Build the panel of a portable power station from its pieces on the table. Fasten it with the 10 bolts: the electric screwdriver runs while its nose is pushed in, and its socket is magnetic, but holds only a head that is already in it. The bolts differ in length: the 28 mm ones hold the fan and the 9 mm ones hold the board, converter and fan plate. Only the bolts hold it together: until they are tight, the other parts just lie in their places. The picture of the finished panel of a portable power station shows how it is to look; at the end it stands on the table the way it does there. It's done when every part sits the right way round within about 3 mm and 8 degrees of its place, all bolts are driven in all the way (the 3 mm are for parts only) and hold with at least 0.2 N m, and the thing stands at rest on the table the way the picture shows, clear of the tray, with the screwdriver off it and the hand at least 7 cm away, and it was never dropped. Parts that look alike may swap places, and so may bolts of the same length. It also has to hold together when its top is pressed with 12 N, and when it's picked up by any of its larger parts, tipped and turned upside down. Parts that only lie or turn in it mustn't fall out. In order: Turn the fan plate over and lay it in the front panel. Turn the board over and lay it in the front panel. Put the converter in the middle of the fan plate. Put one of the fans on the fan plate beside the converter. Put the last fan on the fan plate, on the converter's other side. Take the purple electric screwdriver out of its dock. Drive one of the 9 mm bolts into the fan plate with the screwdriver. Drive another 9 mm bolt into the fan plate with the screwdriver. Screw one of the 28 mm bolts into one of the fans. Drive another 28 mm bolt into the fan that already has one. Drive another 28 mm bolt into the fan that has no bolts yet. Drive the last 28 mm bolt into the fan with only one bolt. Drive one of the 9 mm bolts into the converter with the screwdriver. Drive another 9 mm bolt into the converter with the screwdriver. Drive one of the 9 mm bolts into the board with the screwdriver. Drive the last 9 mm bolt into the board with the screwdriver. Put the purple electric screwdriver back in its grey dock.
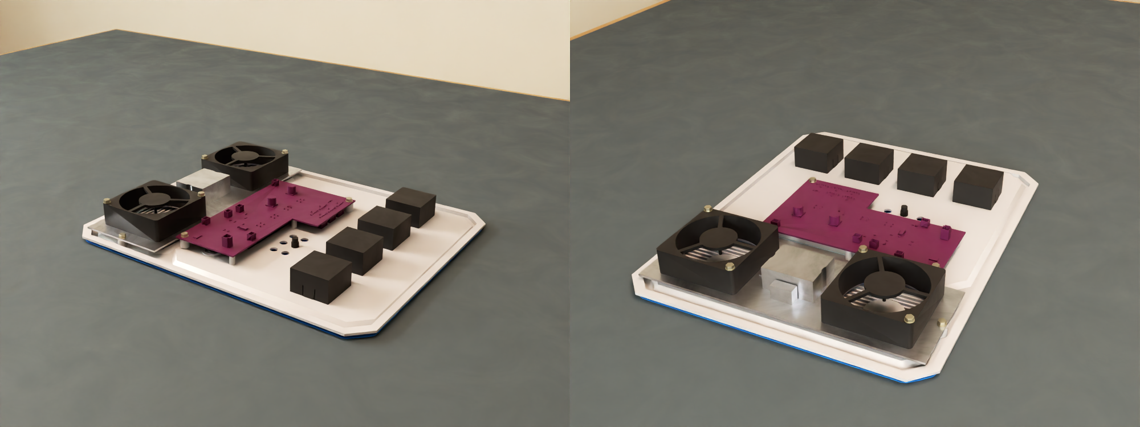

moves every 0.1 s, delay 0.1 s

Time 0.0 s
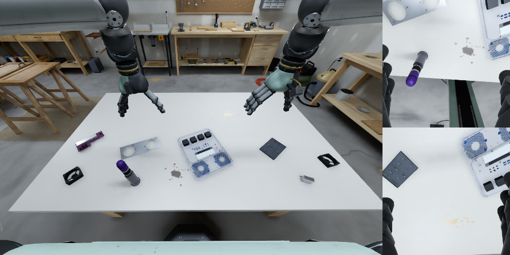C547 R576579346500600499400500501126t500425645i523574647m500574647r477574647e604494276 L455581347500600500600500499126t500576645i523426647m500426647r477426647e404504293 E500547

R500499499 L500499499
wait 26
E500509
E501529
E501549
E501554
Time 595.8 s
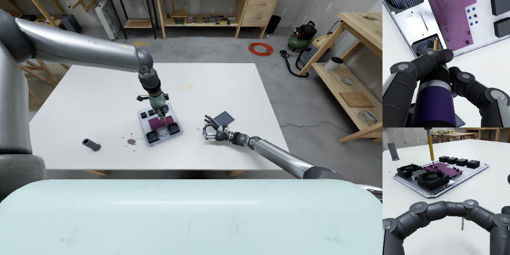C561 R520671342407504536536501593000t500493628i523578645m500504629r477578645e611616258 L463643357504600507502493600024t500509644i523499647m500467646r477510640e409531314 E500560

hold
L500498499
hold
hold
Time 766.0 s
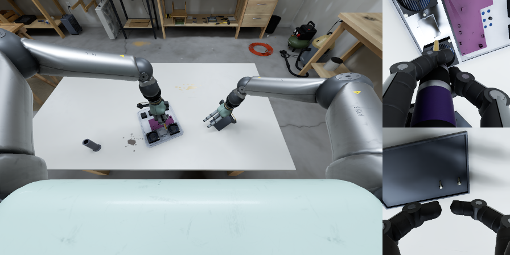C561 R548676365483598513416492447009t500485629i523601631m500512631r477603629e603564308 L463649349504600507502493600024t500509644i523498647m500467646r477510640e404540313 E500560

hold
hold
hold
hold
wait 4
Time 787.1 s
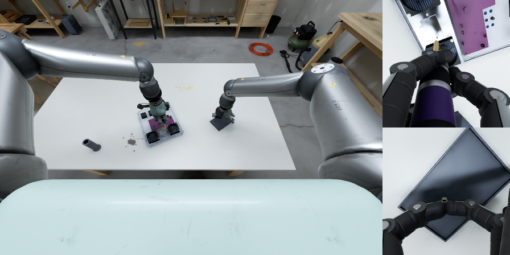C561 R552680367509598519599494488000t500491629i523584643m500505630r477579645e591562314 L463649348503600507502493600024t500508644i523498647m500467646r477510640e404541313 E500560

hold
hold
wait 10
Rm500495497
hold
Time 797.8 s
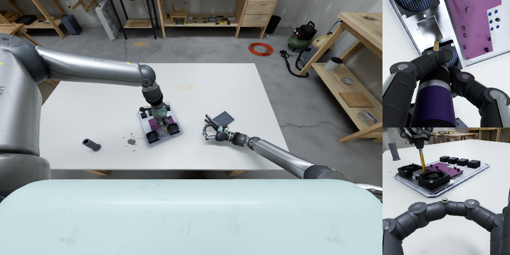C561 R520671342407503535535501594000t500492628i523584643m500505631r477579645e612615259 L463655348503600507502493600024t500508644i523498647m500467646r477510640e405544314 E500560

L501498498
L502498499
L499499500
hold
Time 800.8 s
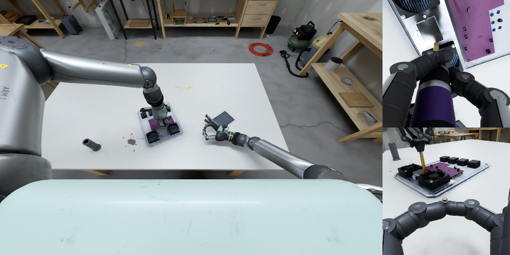C561 R520671343407503535535501594000t500492628i523584643m500505631r477579645e611615260 L464657349503600506502494600024t500508644i523498647m500467646r477510640e406546315 E500560

L499503498
hold
hold
hold
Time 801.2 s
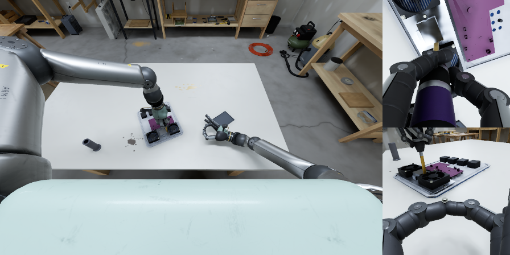C561 R520671343407503535535501594000t500492628i523584643m500505631r477579645e611615260 L464658349503600506502494600024t500508644i523498647m500467646r477510640e406546315 E500560

hold
L500503498
hold
hold
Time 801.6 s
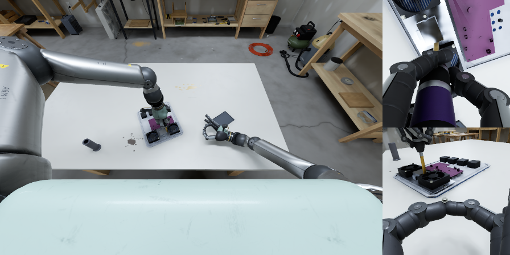C561 R520671342407503535535501594000t500492628i523584643m500505631r477579645e612615260 L464658349503600506502493600024t500508644i523498647m500467646r477510640e406546315 E500560

hold
L499503498
hold
hold
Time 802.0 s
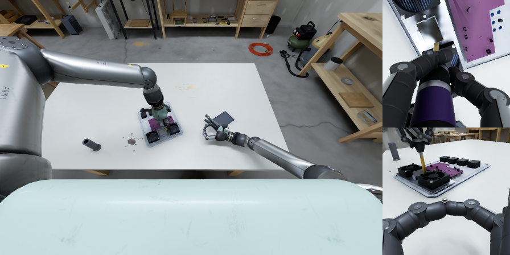C561 R520671342407503535535501594000t500492628i523584643m500505631r477579645e611615260 L464658349503600507502493600024t500508644i523498647m500467646r477510640e406546315 E500560

L500504498
hold
L499503498
hold
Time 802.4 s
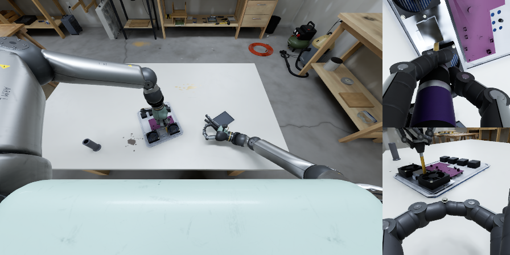C561 R520671342407503535535501594000t500492628i523584643m500505631r477579645e611615260 L464658349503600507502493600024t500508644i523498647m500467646r477510640e406546315 E500560

hold
hold
hold
hold
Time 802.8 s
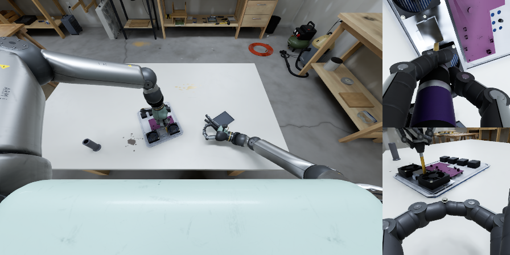C561 R520671342407503535535501594000t500492628i523584643m500505631r477579645e611615260 L464658349503600507502493600024t500508644i523498647m500467646r477510640e406546315 E500560

hold
hold
hold
L499503498
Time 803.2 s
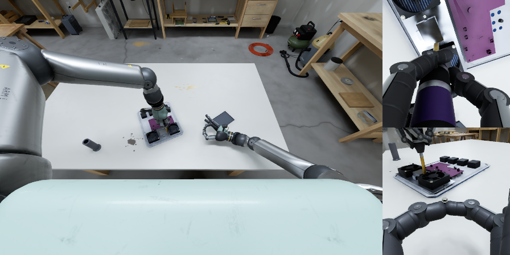C561 R520671342407503535535501594000t500492628i523584643m500505631r477579645e611615260 L464658349503600507502493600024t500508644i523498647m500467646r477510640e406546315 E500560

hold
Li500502499
L500503498
Li500501500
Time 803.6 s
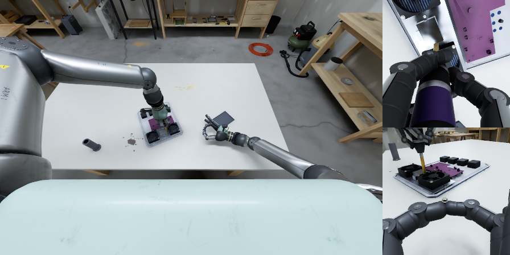C561 R520671342407503535535501594000t500492628i523584643m500505631r477579645e612615260 L464658349503600507501493600024t500509644i523499647m500467646r477510640e406546315 E500560

hold
L499503498
hold
hold
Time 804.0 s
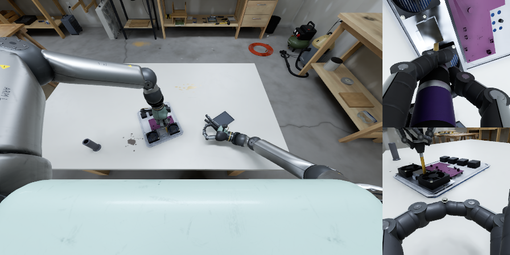C561 R520671343407503535535501594000t500492628i523584643m500505631r477579645e611615260 L464658349503600507502493600024t500509644i523499647m500467646r477510640e406546315 E500560

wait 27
Li500502499
hold
hold
Li500501500
hold
hold
hold
Li500502499
hold
hold
hold
hold
hold
hold
hold
hold
hold
hold
hold
hold
hold
hold
hold
hold
Lr500500501
hold
Li500501500
Lr500501499
hold
hold
Li500502499
hold
hold
Li500501499
hold
hold
L500501498i500501500
L500498499
L499497499
L499496498
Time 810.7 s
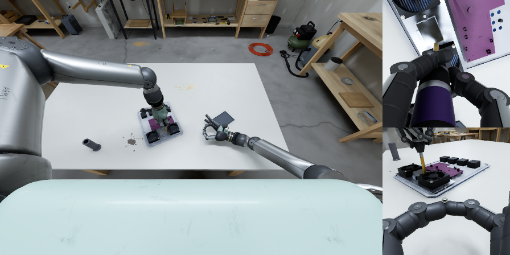C561 R520671342407503535535501594000t500492628i523584643m500505631r477579645e612615260 L464657349503600506502494600024t500509644i523498647m500467646r477510640e406546315 E500560

L499494498
L499492499
L499491499
L500490499
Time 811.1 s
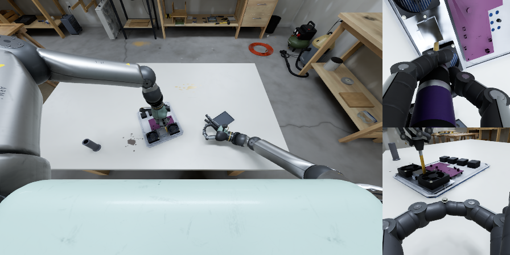C561 R520671342407503535535501594000t500492628i523584643m500505631r477579645e612615259 L463656348503600507502493600024t500509644i523498647m500467646r477510640e405545314 E500560

L500485499e501490499
Re500499503 L501480499
Rm500495498 L507473498500501500500
L516470498500503500500
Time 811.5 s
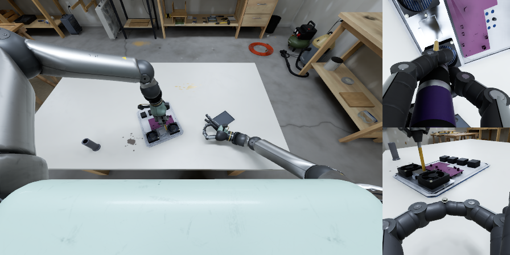C561 R520671342407503535535501594000t500492628i523585643m500505631r477579645e612615260 L464648348503600507502493600024t500509644i523498647m500467646r477510640e405538314 E500560

L530477497499506500500
L543485498499508500500
L550491498500509500500
L551492496500509500500
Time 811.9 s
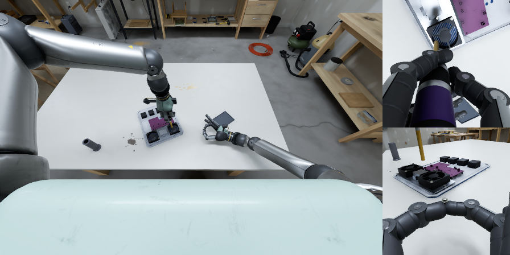C561 R520671342407503535535501594000t500492628i523585643m500505631r477579645e612615260 L479640348504600506511494599024t500509644i523498647m500467646r477510640e418536318 E500560

L550491496500509500500
L550490496500509500500e545495507
L549490496500509499500
L547491497501509499500
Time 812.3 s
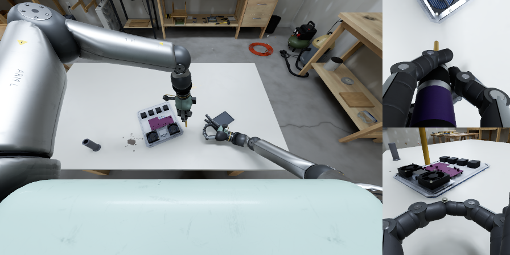C561 R520671342407503535535501594000t500492628i523585643m500505631r477579645e612615260 L501636346504600505525494597024t500509644i523498647m500467646r477510640e436534321 E500560

L541492497501507500500
L536492497500506500500
L525493498500505499500
L515496498500503499500
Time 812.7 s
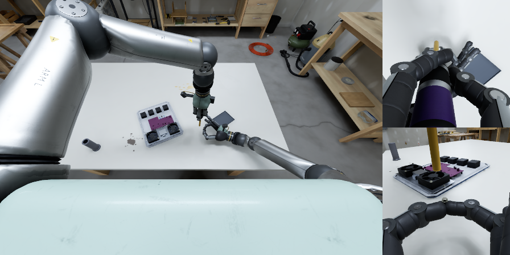C561 R520671342407503535535501594000t500492628i523585643m500505631r477579645e612615260 L519633345505600505535494593024t500509644i523498647m500467646r477510640e450533321 E500560

L506497498
hold
hold
hold
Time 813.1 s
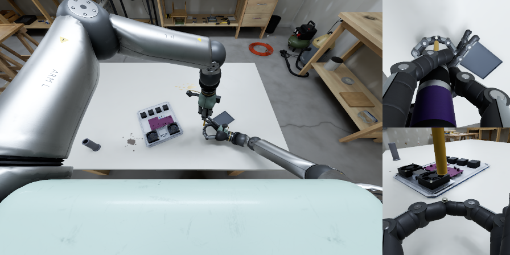C561 R520671342407503535535501594000t500492628i523585643m500505631r477579645e612615260 L521633345506600505537493593024t500509644i523498647m500467646r477510640e452533321 E500560

hold
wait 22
L499501499500501501500
L500504499500503501500
L500509498500505500500
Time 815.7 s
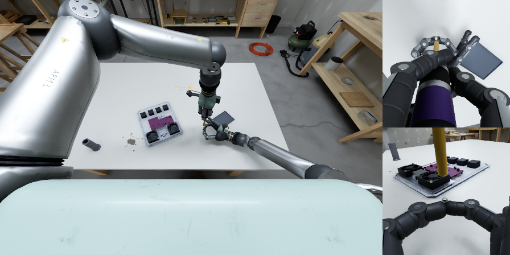C561 R520671342407503535535501594000t500492628i523585643m500505631r477579645e612615260 L522634345505600505539494592024t500509644i523498647m500467646r477510640e453534321 E500560

L499513498500506500500
L499513498500505500500
L500508498
L500504499
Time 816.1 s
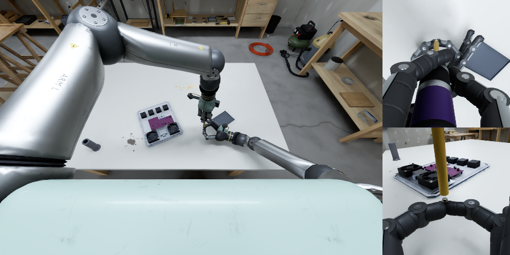C561 R520671342407503535535501594000t500492628i523585643m500505631r477579645e612615260 L522640345505600504545494589024t500509644i523498647m500467646r477510640e453537321 E500560

hold
L499499498
L498499497
hold
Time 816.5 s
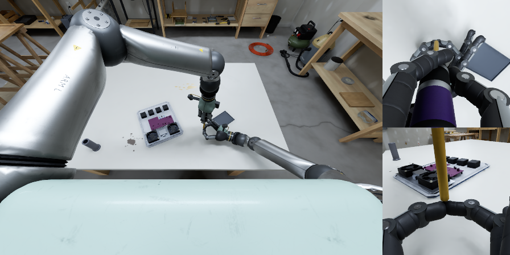C561 R520671342407503535535501594000t500492628i523585643m500505631r477579645e612615260 L522640345505600504545494589024t500509644i523498647m500467646r477510640e454537321 E500560

L500499499
L500499499500498500500
L497499499500494500500
L497499499500492500500r500501499
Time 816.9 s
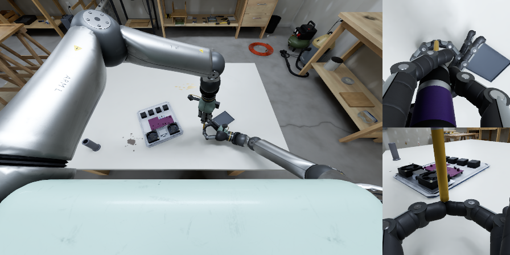C561 R520671342407503535535501594000t500492628i523585643m500505631r477579645e612615260 L522641345505600505541494591024t500509644i523498647m500467646r477510640e454538321 E500560

L498498498500492500500
L499498498500499500500
L500498500500509500500i500502499e504495499
L500498499500515500500
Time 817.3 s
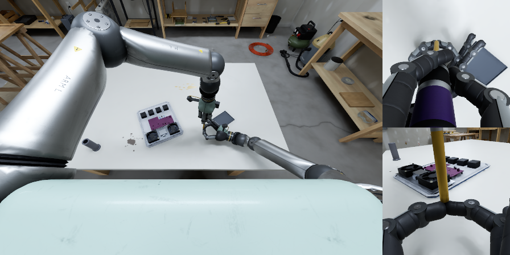C561 R520671342407503535535501594000t500492628i523585642m500505631r477579645e612615260 L522641345505600505541493591024t500509644i523498647m500467646r477510640e454538321 E500560

L500498497500516500500
hold
L499499499500498500500
L498499499500493500500
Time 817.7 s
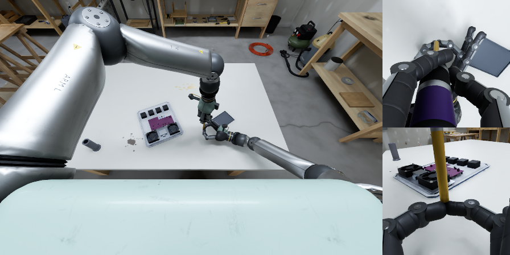C561 R520671342407503535535501594000t500492628i523585642m500505631r477579645e612615260 L522641345505600504551493586024t500509644i523499647m500467646r477510640e454537321 E500560

L498499499
L499499499
L499497499
hold
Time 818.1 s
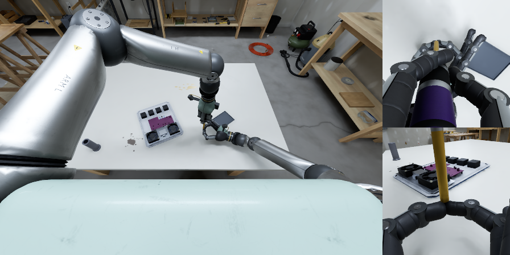C561 R520671342407503535535501594000t500492628i523585642m500505631r477579645e612615260 L522641345505600505548493588024t500509644i523499647m500467646r477510640e454537321 E500560

hold
L500498499
hold
hold
hold
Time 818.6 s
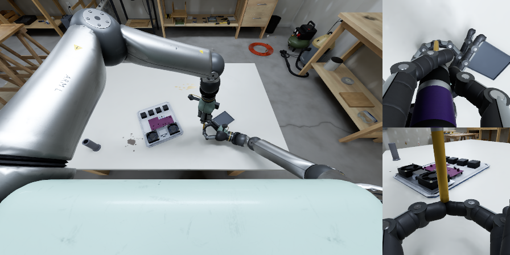C561 R520671342407503535535501594000t500492628i523585642m500505631r477579645e612615260 L522641345505600505548493588024t500509644i523499647m500467646r477510640e454537321 E500560

hold
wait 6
L498495498
L498492498500498500500
L498491499500493500500
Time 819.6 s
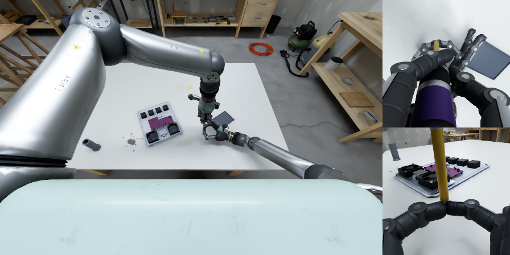C561 R520671342407503535535501594000t500492628i523585642m500505630r477579645e612615260 L522640344505600505547493588024t500509644i523499647m500467646r477510640e454536321 E500560

Rt500504497m500496499 L498491499499488500500r500500501
Rt500503499i500505497m500495497r500501499 L497490499499481500500
Rm500494497 L496489499500477500500
Rm500493496 L496489499500477500500i500501500r500501499
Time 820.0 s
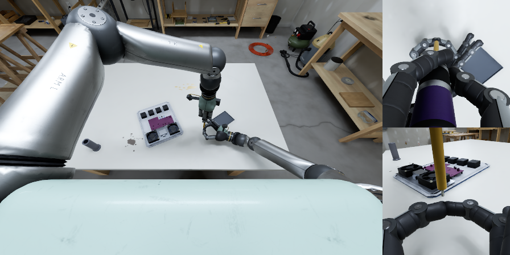C561 R520671342407503535535501594000t500492628i523588641m500503630r477580644e612615260 L521636345504600505522494597024t500509644i523499647m500467646r477510641e452536321 E500560

Rt500504498i500501499r500499500 L497491499500480500500
L498493499500486500500
Rr500498501 L499495499500492500500i500502499
Ri500502499 L499497500500496500500
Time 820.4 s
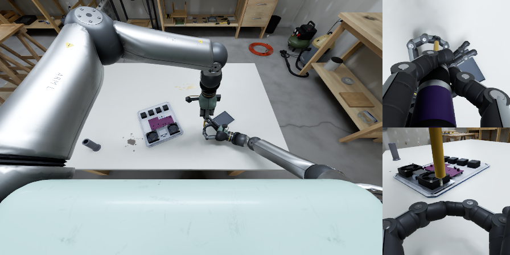C561 R520671342407503535535501594000t500493628i523586642m500503630r477579644e612615260 L521634345503600506500494600024t500509644i523498647m500467646r477510640e452537321 E500560

hold
hold
L499498498
hold
hold
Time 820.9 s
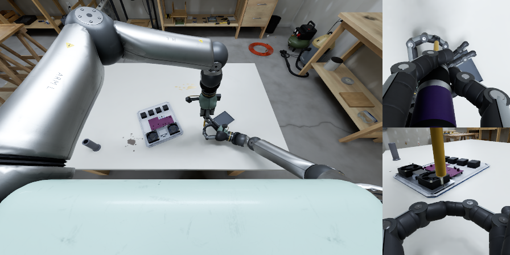C561 R520671342407503535535501594000t500493628i523588641m500503630r477578645e612615260 L521634345502600506499494600024t500509644i523499647m500467646r477510640e452537321 E500560

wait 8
Rt500502499i500503498m500496497r500504498
Rt500498500i500504497m500503499r500514492
Rt500494501i500511492m500509500r500518489
Rt500493501i500509493m500509501r500517489
Ri500508493r500514490
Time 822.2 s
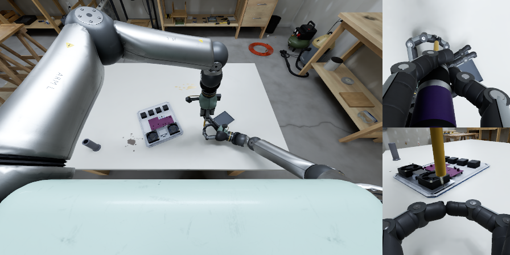C561 R520671342407503535535501594003t500489629i523595636m500510630r477594635e612615260 L521634345502600506499494600024t500509644i523499647m500467646r477510640e452537321 E500560

Rr500508494
hold
Ri500505496m500501500
hold
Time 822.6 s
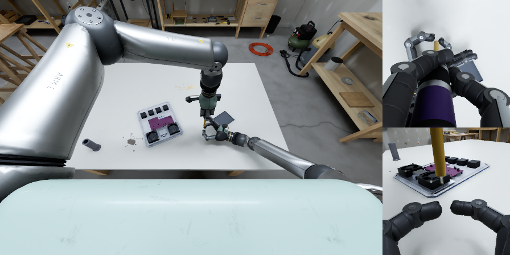C561 R520671342407503535535501594009t500486629i523595635m500513631r477603629e612615260 L521634345503600506499494600024t500509644i523499647m500467646r477510640e452537321 E500560

Ri500503497 L498498499
Ri500504496 L496496500
Ri500504496 L493493501
R502498498499500497500m500499500 L486494504
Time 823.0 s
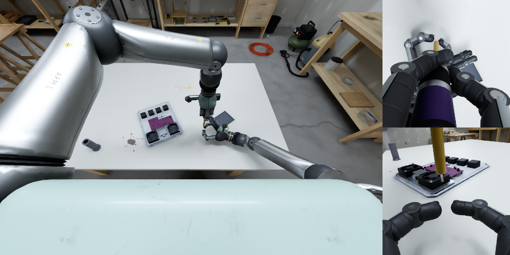C561 R520671342407503535535501594010t500486629i523601631m500513631r477603629e612615260 L519632345502600506499494600024t500509644i523499647m500467646r477510640e451536321 E500560

R506496496498500493500 L477497507
R513493494497500487500 L468503511
R519491493495499480500 L462509514e473501501
R521490492495496474500 L459511516500501500500
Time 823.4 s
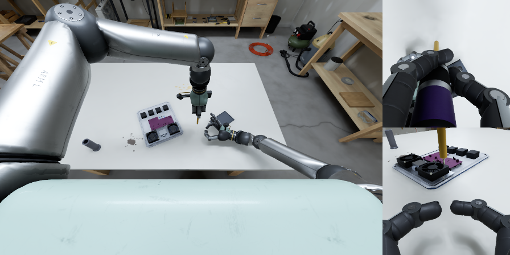C561 R526670340409523534535499594009t500486629i523602629m500512631r477603629e621607258 L507635351503600506499494600024t500509644i523499647m500467646r477510640e441536322 E500560

R520490492496493469500 L458511518
R518491492497490467500 L458511518500501500500
R518491493497487467500 L456511518501501500500
R517493495498485468500 L457511516
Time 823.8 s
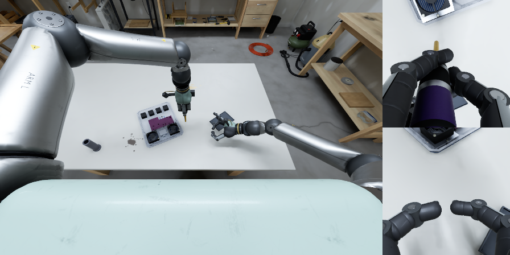C561 R535668337426564521520491598009t500486629i523603629m500512631r477603629e629592265 L489641359502600507501493600024t500509644i523499647m500467646r477510640e428539321 E500560

R515493497499482469500 L459510515500501500500
R512494500502477473500 L464509513
R510497504504473477500 L470509510
R506500506506470482500 L480509507
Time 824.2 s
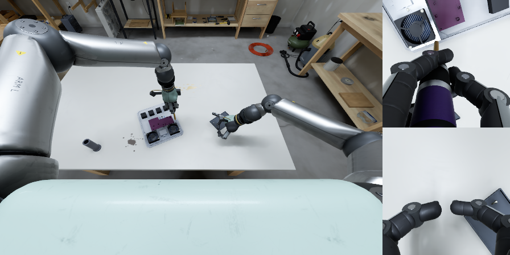C561 R542667337454589504483487598009t500486629i523603629m500512631r477603629e624586280 L474646365503600506502494600024t500509644i523499647m500467646r477510640e419541319 E500560

R503501508509468487500 L492508503
R501503511511467492500e483492525 L499504500
R499503512512466495500 Le504499501
R498504513513466497500 L500498499
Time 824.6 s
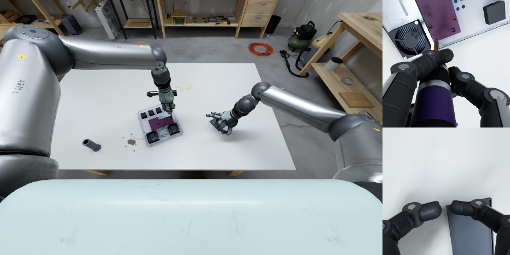C561 R543668341466594499437478574009t500486629i523603629m500512631r477603629e618582290 L472648366503600506502494600024t500509644i523499647m500467646r477510640e419542319 E500560

R497505514513466497500
R498505514513466497500
R498504514513466497500
R498505514512466497500
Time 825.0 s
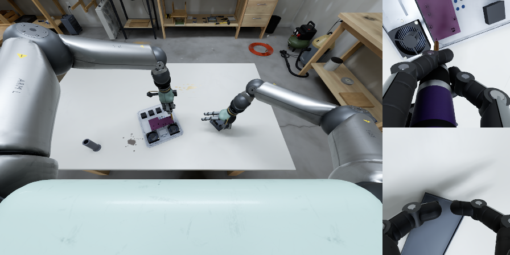C561 R543671348470595501408471528009t500486629i523603629m500512631r477603629e613581296 L472648367502600506502494600024t500509644i523499647m500467646r477510640e419542319 E500560

R498505514512466497500
R498505514512465497500
R498504515511465497500
R498503515511466496500
